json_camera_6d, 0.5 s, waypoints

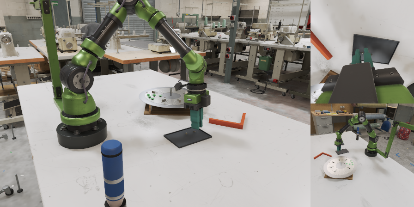R 152 77 823, 7 95 30, -64 27 -72, 13. Camera 401, 1 -94 -35
{"arm": {"position": [0.152, 0.077, 0.823], "rotation": [0.770, 0.139, -0.623, -0.635, 0.269, -0.724], "gripper": 0.013}}

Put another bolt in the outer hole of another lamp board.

{"arm": {"position": [0.155, 0.061, 0.815], "rotation": [0.854, -0.178, -0.489, -0.422, 0.311, -0.851], "gripper": 0.013}}
